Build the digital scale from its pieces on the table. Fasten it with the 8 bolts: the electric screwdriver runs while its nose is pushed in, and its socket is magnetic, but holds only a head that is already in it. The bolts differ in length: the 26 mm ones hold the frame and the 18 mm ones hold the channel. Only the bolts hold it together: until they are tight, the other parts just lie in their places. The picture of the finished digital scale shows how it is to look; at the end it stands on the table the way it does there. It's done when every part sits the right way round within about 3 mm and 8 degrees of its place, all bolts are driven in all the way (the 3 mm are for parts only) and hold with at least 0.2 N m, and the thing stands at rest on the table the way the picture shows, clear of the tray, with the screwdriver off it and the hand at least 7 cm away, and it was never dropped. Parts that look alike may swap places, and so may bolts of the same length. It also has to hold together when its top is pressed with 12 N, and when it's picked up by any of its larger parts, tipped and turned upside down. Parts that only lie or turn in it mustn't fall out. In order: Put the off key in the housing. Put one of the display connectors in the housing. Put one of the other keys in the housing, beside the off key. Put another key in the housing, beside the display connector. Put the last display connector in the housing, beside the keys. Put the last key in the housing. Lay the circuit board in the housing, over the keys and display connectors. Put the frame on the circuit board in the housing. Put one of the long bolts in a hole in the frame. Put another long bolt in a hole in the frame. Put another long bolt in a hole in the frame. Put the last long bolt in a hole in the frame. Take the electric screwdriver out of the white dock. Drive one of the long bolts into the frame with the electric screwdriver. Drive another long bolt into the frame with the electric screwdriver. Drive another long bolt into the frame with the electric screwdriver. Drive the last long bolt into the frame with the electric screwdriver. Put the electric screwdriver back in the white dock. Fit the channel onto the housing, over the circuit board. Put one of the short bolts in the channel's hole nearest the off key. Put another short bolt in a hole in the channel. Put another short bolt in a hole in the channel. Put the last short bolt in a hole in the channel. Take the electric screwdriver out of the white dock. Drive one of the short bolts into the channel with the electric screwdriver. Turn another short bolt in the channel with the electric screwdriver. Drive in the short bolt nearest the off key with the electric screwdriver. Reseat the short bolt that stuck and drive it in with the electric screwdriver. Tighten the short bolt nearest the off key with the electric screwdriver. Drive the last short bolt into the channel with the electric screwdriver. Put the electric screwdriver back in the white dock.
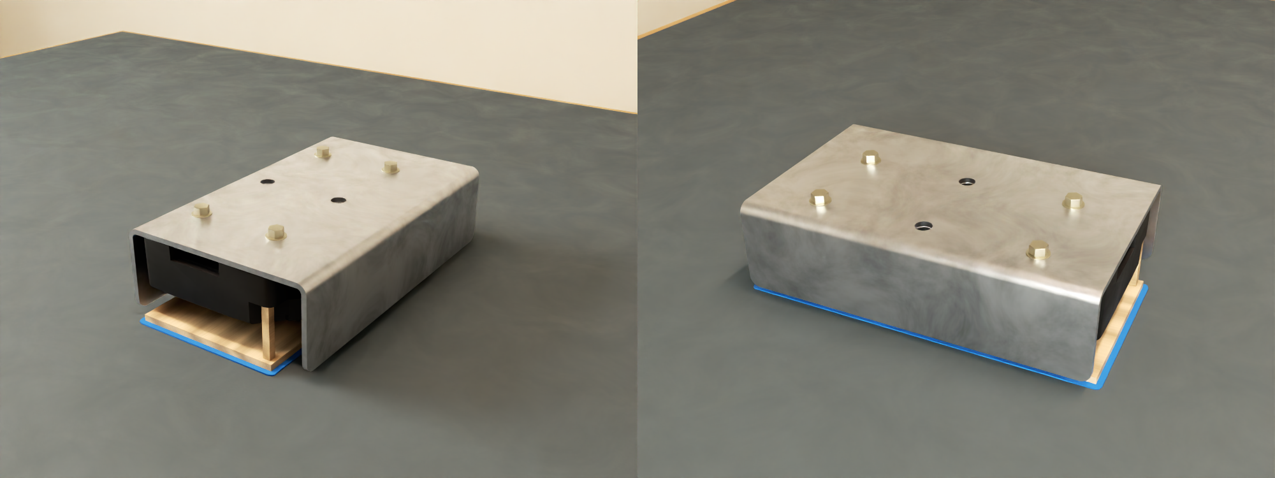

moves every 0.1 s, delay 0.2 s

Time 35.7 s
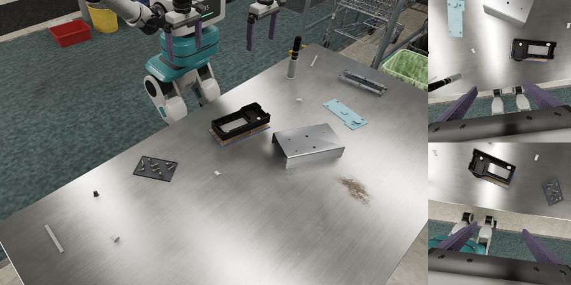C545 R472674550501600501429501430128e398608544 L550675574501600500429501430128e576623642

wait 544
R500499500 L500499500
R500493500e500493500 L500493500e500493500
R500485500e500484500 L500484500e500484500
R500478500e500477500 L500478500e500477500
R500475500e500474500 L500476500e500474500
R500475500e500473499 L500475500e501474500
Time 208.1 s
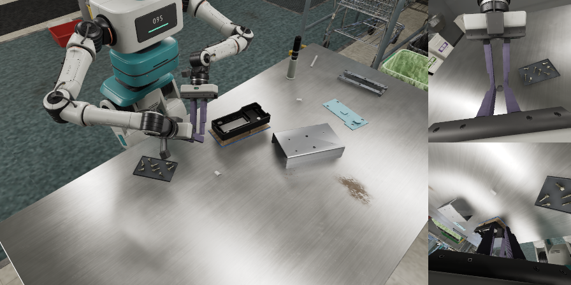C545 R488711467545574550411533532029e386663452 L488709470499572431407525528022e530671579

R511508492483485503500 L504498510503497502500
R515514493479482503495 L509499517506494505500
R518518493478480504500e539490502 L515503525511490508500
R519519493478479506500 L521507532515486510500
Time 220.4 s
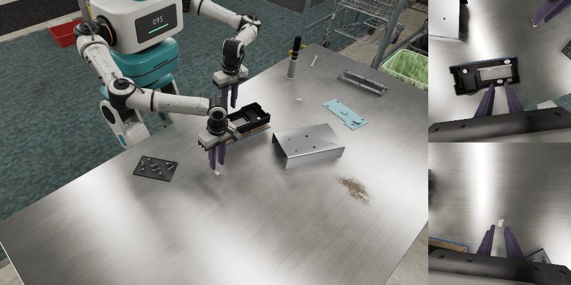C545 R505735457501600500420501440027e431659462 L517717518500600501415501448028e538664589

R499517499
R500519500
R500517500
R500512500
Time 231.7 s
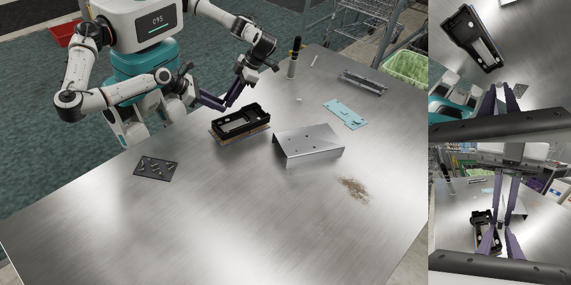C545 R510698498579560513515503401029e392660451 L514696500458590495516502401022e531658574

R471500494507511522500 L504499501498506497500e504491503
R470502495507513525500e516479499 L505504503496510495500
R470502495506515527500 L508510504495516493500
R471500494505516526500 L509515504493522490500
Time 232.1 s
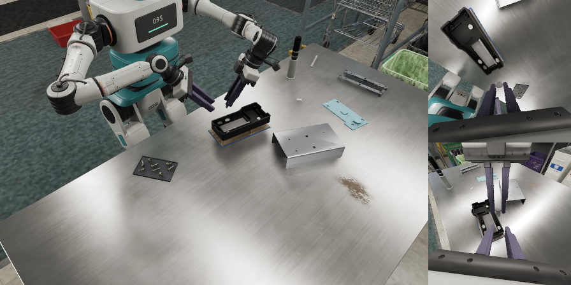C545 R498698496561579509498513401029e394651450 L515696500460592495510499400022e532655575

R470502494504516526500 L508523505493527488500
R470500494502517526500 L508525506493531487500
R472499495500516524500 L509527506495532487500
R476499496499513520500 L510527505496532487500
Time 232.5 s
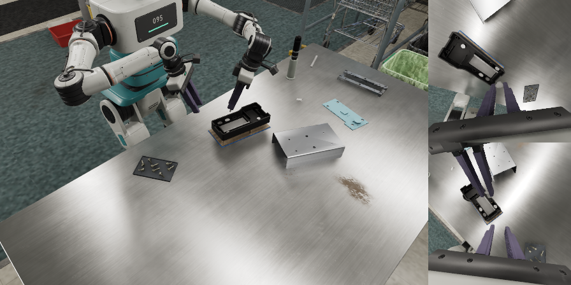C545 R485697493529596505469514406029e404643451 L519703502474597498473491404022e533657577

R482500497499510514500 L509527505497531488500
R488499498499507509500 L508527504498528489500
R494499499500503505500 L506526504499523491500
L504524504500517494500
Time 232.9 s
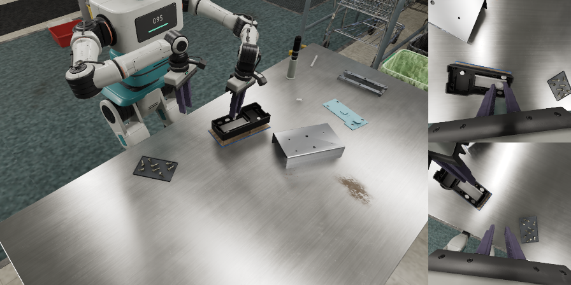C545 R475697491503600501450502414029e410640452 L523716504492600500430495429022e533660578

L502520503500510496500
L501515501500504498500
L500510500
L500505499
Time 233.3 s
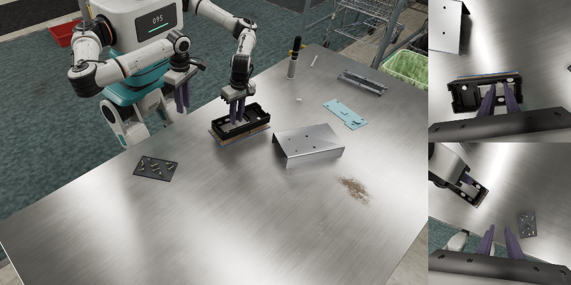C545 R474697491501600501448501414029e410639452 L525725506501600501416502446022e533664579

hold
L500500500499501500500
hold
L500500500500500500500
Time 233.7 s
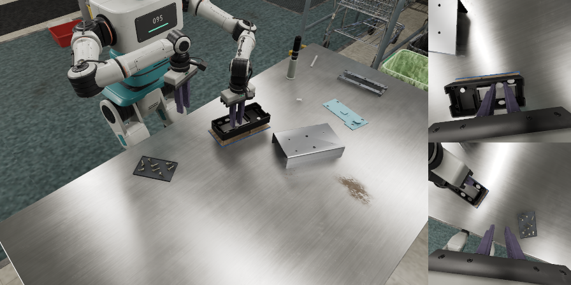C545 R474697491501600501448501414029e410639452 L525727506501600501416502446022e533665580

hold
hold
hold
hold
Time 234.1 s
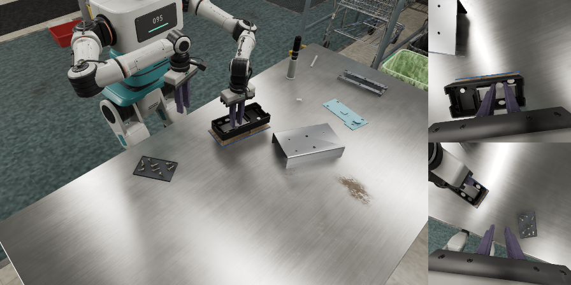C545 R474697491501600501448501414029e410639452 L525727506502600501415502447022e533665580

L500500500
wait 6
L500501500
L500502500500500501500
L500502500
L500502500
L500502500
L500502500
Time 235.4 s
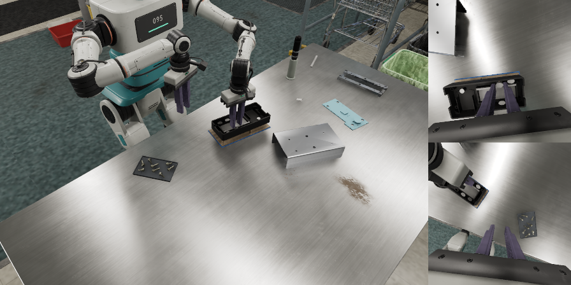C545 R474697491501600501448501414029e410639452 L525728506501600501415501447022e533665580

L500502500
hold
hold
hold
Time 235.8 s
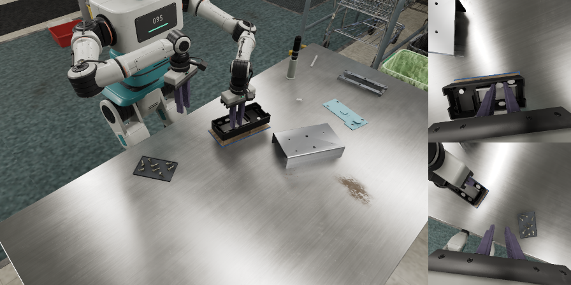C545 R474697491501600501448501414029e410639452 L525729506501600501415501447022e533665580

hold
hold
Le496513499
Re500497500
R500500500
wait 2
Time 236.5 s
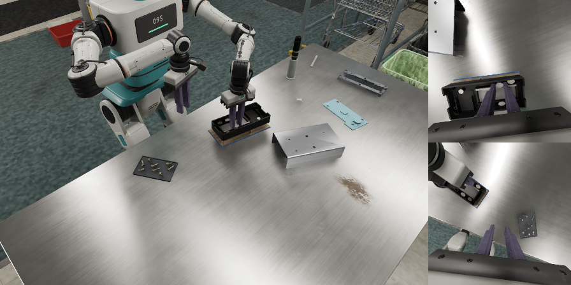C545 R474697491501600501448501414029e410639452 L525729506501600501415501447022e531668580

hold
hold
hold
hold
hold
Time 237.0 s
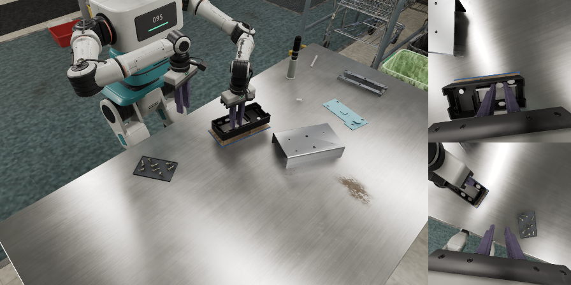C545 R474697491501600501448501414029e410639452 L525729506501600501415501447022e531668580

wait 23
L500502500501500500500
L500504500502500501500
L500506500502500501500
L500507500502499501500
L500506500502499501500
L499504500
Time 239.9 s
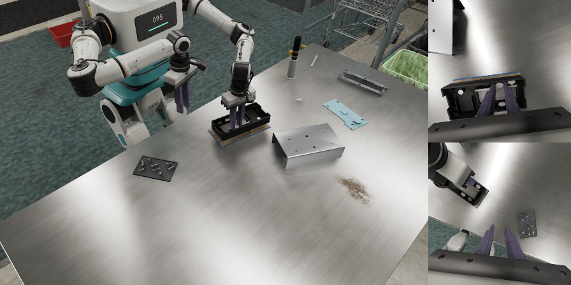C545 R474697491501600501448501414029e410639452 L525731506499600503416501446022e530668578

hold
L501501501
L501501502
L500501502
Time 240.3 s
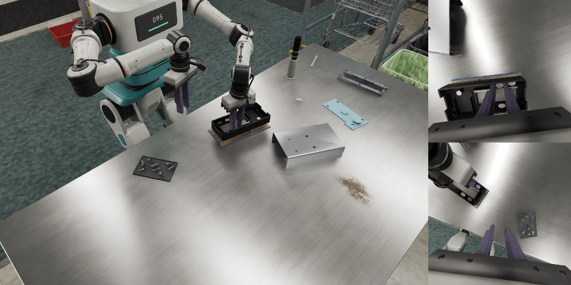C545 R474697491501600501448501414029e410639452 L525732506499600505416501446022e530669577

L499501501
L500501500
L500501499501500500514
L500501500500500500506
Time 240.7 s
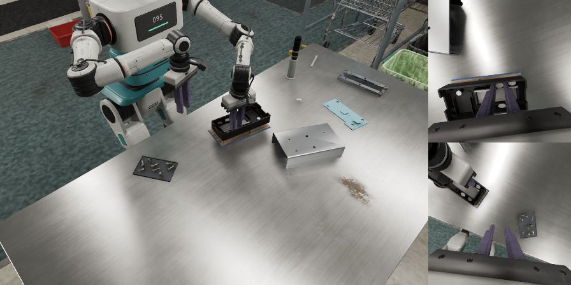C545 R474697491501600501448501414029e410639452 L525733506499600504416501446022e530669578

hold
hold
L500498500
L500495499
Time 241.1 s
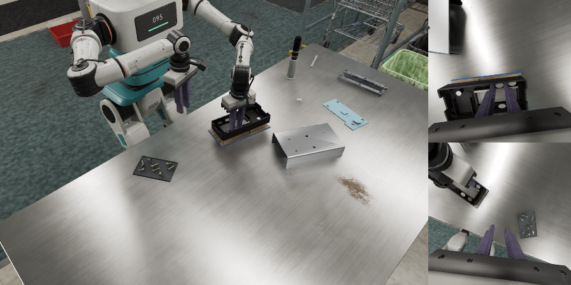C545 R474697491501600501448501414029e410639452 L525733506499600504416501446035e530669578

L500488499
L500481500
L501475500
L501473500
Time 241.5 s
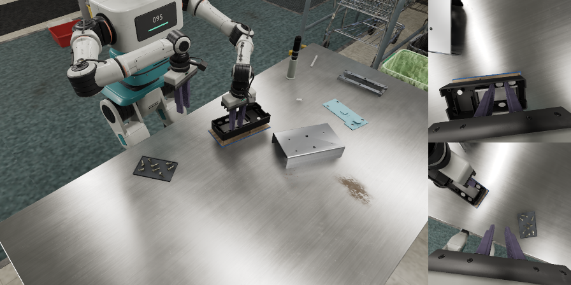C545 R474697491501600501448501414029e410639452 L525729506499600504416501446028e530667577

L500476501
L500481500
L500489500
hold
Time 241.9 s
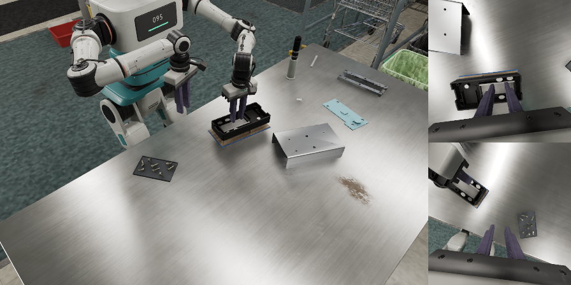C545 R474697491501600501448501414029e410639452 L525718506499600504416501446028e531662577

hold
L500500500
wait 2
B500500499
R499500499500501500500 L498500498500501500500 B500500494
R495500497 L496500495 B500500486
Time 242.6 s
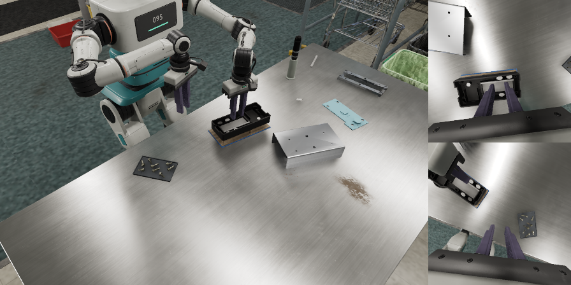C545 R474697491501600501448501414029e410639452 L525716506499600504416501446028e531662576

R491500495500502500500 L493500491500502500500 B500500478
R489500494500503500500 L491500489500504500500 B500500470
R489500495500504500500 L490500488500504500500 B500500463
R489500495500504500500 L489500489500503500500 B500500456
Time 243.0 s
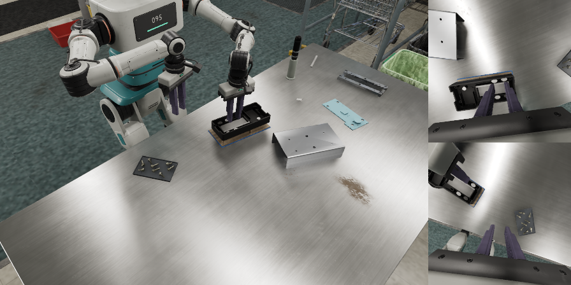C545 R467697487501600501442501419029e398639453 L519716498499600505412501453028e528661566

R489500495500503500500 L489500490500503500500 B500500449
R489500496500503501500 L489500490500503500500 B500500443
R489500498500503501500 L490500491500503500500 B500500437
R490500498500503500500 L491500493500503499500 B500500432
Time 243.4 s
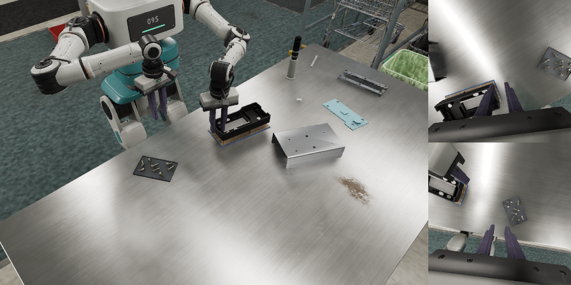C545 R448697479501600500427501432029e374639458 L501716480499600505404501471028e520660545

R491500499 L491499494 B500500428
R493500500500502500500 L491499495499502500500 B500500425
R494500500 L493500497 B500500423
R495500500500501500500 L495500498500501500500 B500500421
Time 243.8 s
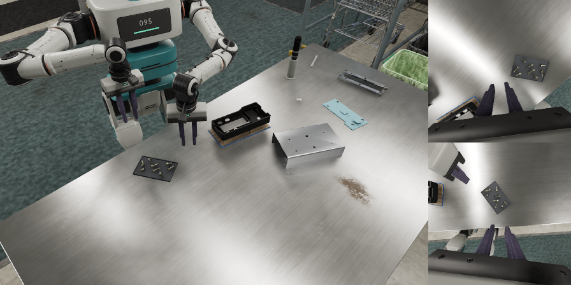C545 R421697476501600500412501452029e344640472 L473716463501600506400502496028e505659522

R496500500500501500500 L495500499500501500500 B500500419
R497500501 L496500499 B500500419
L498500500499501500500 B500500419
R500500500 L500500500 B500500421
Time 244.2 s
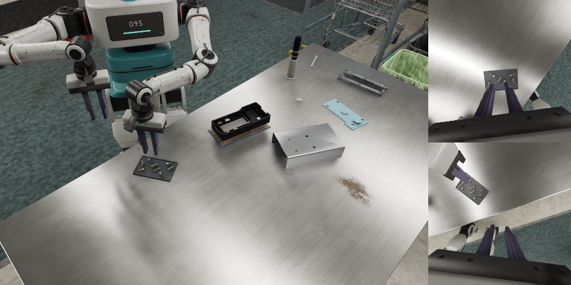C545 R393697479501600500403501477029e317640496 L439716453502600505403501522028e485659503

R501500499 L502500500 B500500423
R503500499 L504500500500499500500 B500500426
R504500498 L505500500 B500500430
R505500497500499500500 L506500499500498501500e508498498 B500500435
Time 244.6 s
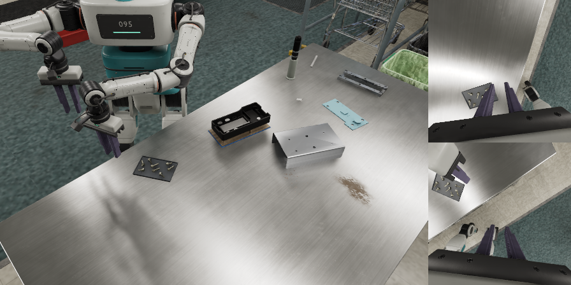C545 R369697489501600500400501501029e300640522 L408716452504600504411502546028e465659489

R505500497500498500500 L508500498 B500500439
R506500496500497500500 L510500498500498500500 B500500445
R507500495 L510500498500497500500 B500500451
R508500494500498500500 L511500497500497500500 B500500458
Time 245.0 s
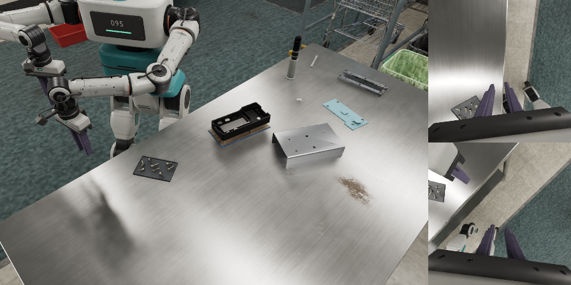C545 R354697499501600499402501519029e293640543 L386716456504600503420501561028e451659481

R508500493500497500500 L513500496500497500500 B500500465
R509500492500496500500 L514500495500497500500 B500500473
R509500492500497500500 L514500495501497500500 B500500481
R509500491500497500500 L514500495501497500500 B500500489
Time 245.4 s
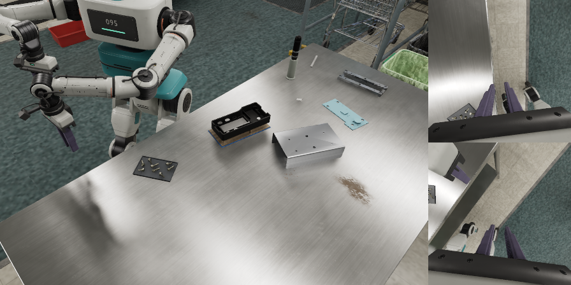C545 R348697504501600499404501527029e291640553 L376716459504600502425502566028e445660476

R509500491500496500500 L515500494500497500500 B499500496
R509500492500496501500 L514500495500497500500 B493500501
R508500493 L512500496500497500500 B482500504
R506499496500498500500 L509499499500498500500 B470500506
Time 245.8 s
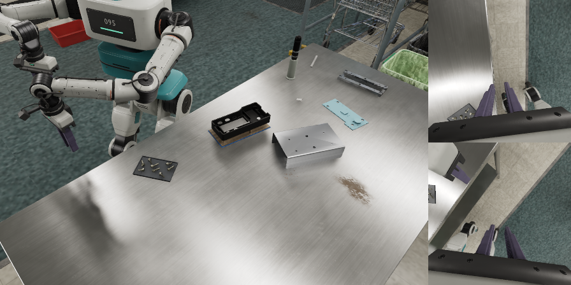C545 R350697503501600500403501524029e294639552 L379716458504600503424501565028e449661475

R504499499 L507499500500499500500 B460500508
R503499499 L505499499500499500500 B452499510
R503499498499499500500 L504499499500499500500 B445499511
R502499499 L503499500 B440499511
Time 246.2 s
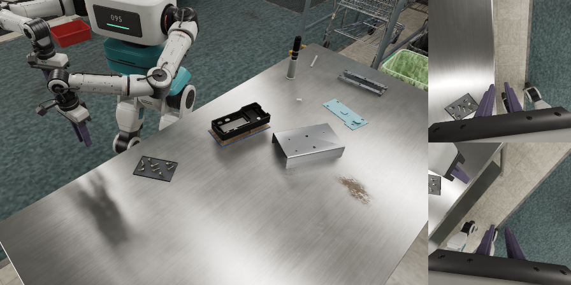C545 R359697513501600500402501520029e303639562 L391717470504600504421501561028e461662490

R502500500 L503500500 B437500512
R502500499 L502500500499499500500 B436500513
R502500499 L502500499 B437499513
R500500500 L500500500 B439499512
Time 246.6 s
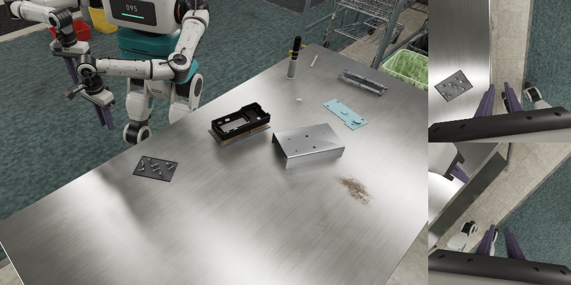C545 R373697535501600500401501515029e315639582 L406716494504600504418501557028e476662518

L498500500 B444499511
R498500501 L498500500 B450500510
L498500499501501500500 B458500508
R498501500 L497501500 B468500506
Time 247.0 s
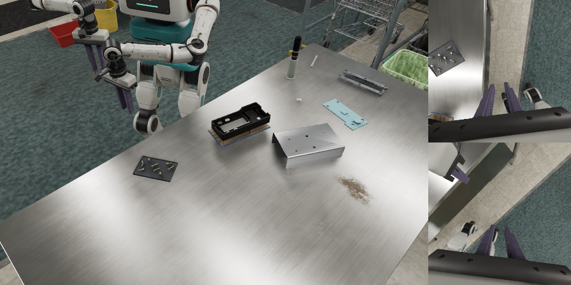C545 R384697558501600499401501511029e324639603 L419716518504600503416501554028e487662543

R497501501501501500500 L496501500 B479499505
R496501501 L495501500500501500500 B489500503
B497500504
R501500499 L501500499500500500500 B501500511
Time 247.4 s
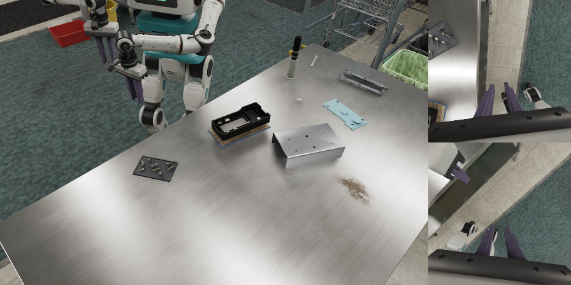C545 R388697570500600500401500510029e327639612 L423716530503600504415501553028e490662554

R506500496500499500500 L508501498500498500500 B501500523
R511500492500497500500 L516500497500496500500 B500500535
R516500491500495500500 L522500497500495500500 B499500546
R516500492500495500500 L522500499501496500500 B499500555
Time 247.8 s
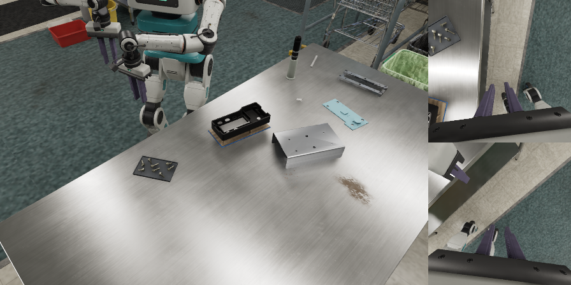C545 R394697566501600500400501504029e332639601 L431716529503600503412501548028e500662557

R515500494500495500500 L520501500501496500500e519500501 B500500562
R513500495499496500500e510496493 L517500501500496500500 B500500568
R511500496499497500500 L514500501500497500500 B500500572
R508500499500498500500 L511500502500498500500 B500500575
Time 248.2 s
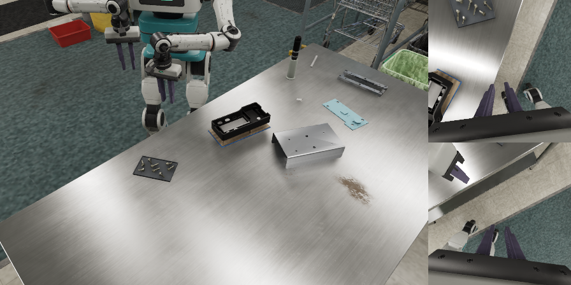C545 R418697556501600501402501479029e351639578 L464716529502600504403501525028e526663571

R506500500500498500500 L507500502500498500500 B500500576
R503499499 L504500502 B500500575
L500500501 B500500571
R497500500500501500500 L497500499 B500500566
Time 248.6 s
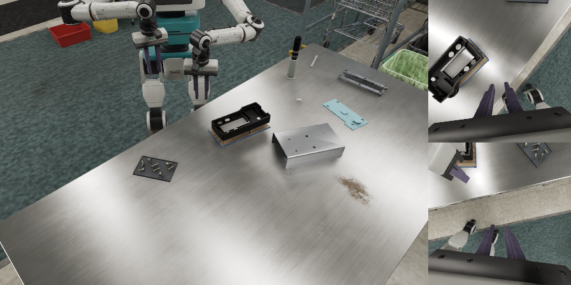C545 R446697552500600501411500454029e375638557 L497716538501600504400501498028e547663594

R494500500500502500500 L493500496501502499500 B500500560
R491500499500502499500 L490500495501503499500 B500500552
R489500498500503499500 L488499493500503500500 B500500543
R486500498500504500500 L486499491499504500500 B500500532
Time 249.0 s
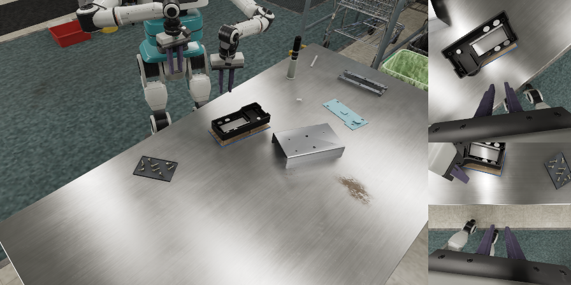C545 R465697554500600501421500439029e392638545 L518716549500600505402501480028e555662611

R484500497500504500500 L485500489500504500500 B500500521
R483500497500505500500 L482500488500505500500 B500500510
R483500497500505500500 L481500488500505500500
R485500497500504500500 L485500490500504499500
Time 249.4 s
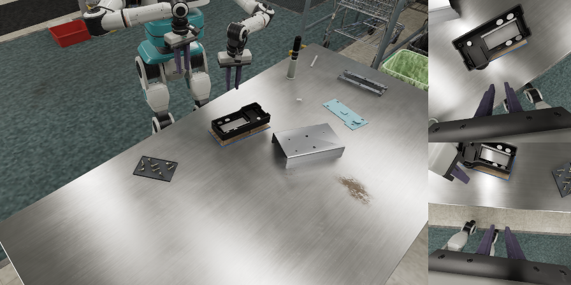C545 R468697554501600500423501436029e394639542 L521716552500600505403501477028e552662614

R490500498 L491500494
R495500500500501500500 L495500497499501500500
hold
hold
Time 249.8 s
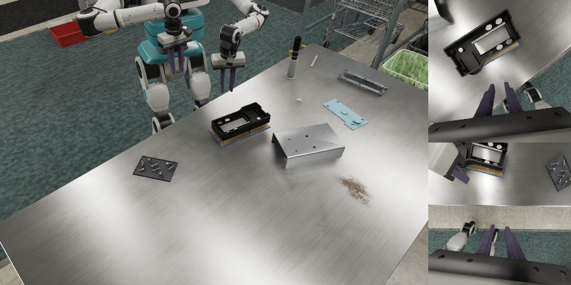C545 R462697553501600500420501440029e389639542 L515716548501600505402502482028e548661611

hold
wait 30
R500500500500500500497
R505500501500501498507 L503500504500498500500
R513501502499502495505 L507499510500495500503
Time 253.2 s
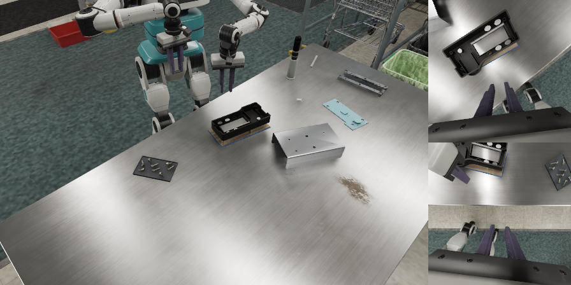C545 R462697554501600500420501441029e389639542 L515716548500600505402501483028e548661611

R524502505499504491500 L513499518500491499500e520499515
R535502507498506487506 L519500527500486499500e529497522
R545502509498508482500 L524500535500482499500e534497530
R553502510499509479497 L528500540500480500495e537495537
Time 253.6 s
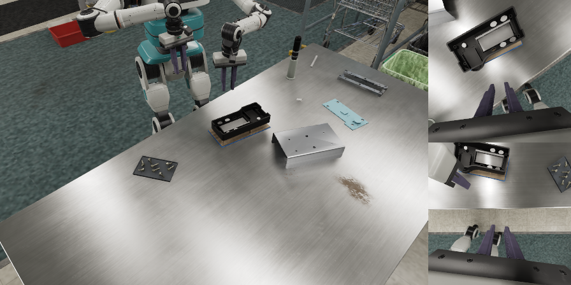C545 R470697555511599499417508445022e391641542 L519716554501600504404502472028e557661617

R556502511499509478500 L530500543500479500500
R557502512499509478500 L531500544501478500500
R557501512500509477500 L531499544501478500500
R556502512501508477500 L531500545501478499500e524496549
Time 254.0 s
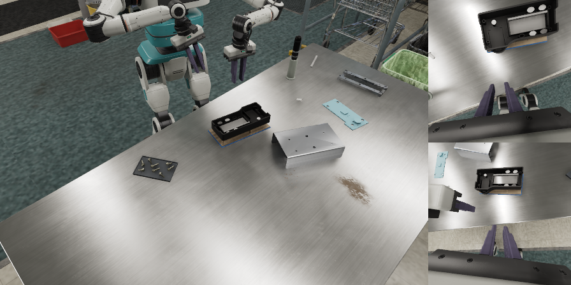C545 R493699560540592493417533455019e398647542 L532716572501600503417502444025e571661635

R550501510502507479500 L532500545501478499500
R543500508501506481503 L532499544500478499500
R532499505501504486500 L531499543500478500503
R521498503501503491500 L531499542501478500500
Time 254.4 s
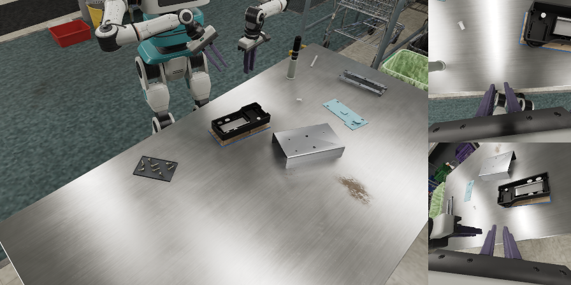C545 R517699565565575489427559466019e405658543 L545716592501600503441503420025e581659659

R511499501500502495500 L531499542501479499500
R504500500500500498503 L531500542500479499500
R500500499500500499495 L531500542500478500495
L530501543500478500494
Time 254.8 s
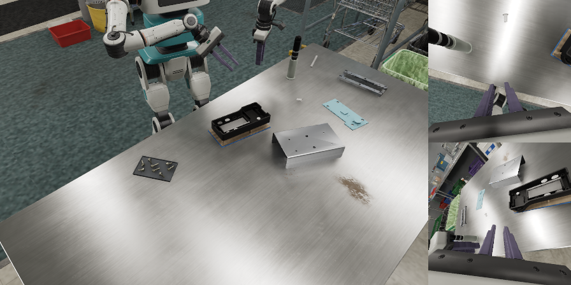C545 R525699566573567487433567469022e408661544 L559715611501600503470503405028e582653683

L529501542500479499500
L530500542500479499500
L530501542500478500500
L531502541500478500500e480479536
